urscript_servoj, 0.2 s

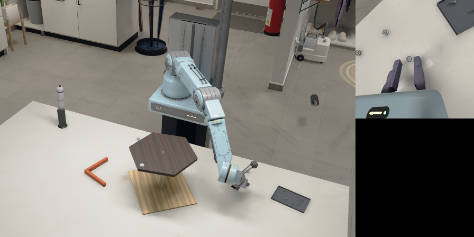R joints -38 81 1 51 17 89 20, 462 489 42, -64 35 -68, 49 87 -1, 28. Torso joints 585. Base. Camera 1853 623 1266, -79 -27 -56, -36 93 6
servoj([-0.6696, 1.4135, 0.0155, 0.8941, 0.2961, 1.5560, 0.3427])
rq_move(157)
set_torso([0.585])
set_base([0.000, 0.000, 0.0000])

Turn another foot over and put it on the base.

servoj([-0.6662, 1.4225, 0.0237, 0.8986, 0.3138, 1.5342, 0.3391])
